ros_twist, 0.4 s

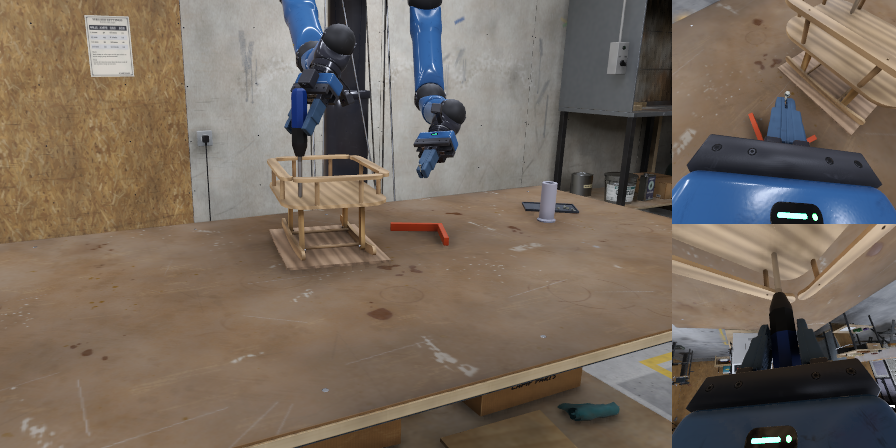R 791 -343 286, 40 -48 -78, 77 64 0, 36. L 696 -23 163, 60 -57 -56, -74 -66 -11, 2. Base. Camera 1982 -561 406, -94 23 -26, 24 97 0

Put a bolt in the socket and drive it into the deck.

right_twist: {linear: {x: 0.002, y: 0.001, z: 0.001}, angular: {x: 0.00, y: 0.00, z: 0.00}}
right_gripper: {position: 0.000}
left_twist: {linear: {x: 0.029, y: -0.109, z: 0.018}, angular: {x: -0.31, y: 0.03, z: 0.14}}
left_gripper: {position: 0.000}
cmd_vel: {linear: {x: 0.000, y: 0.000}, angular: {z: 0.000}}
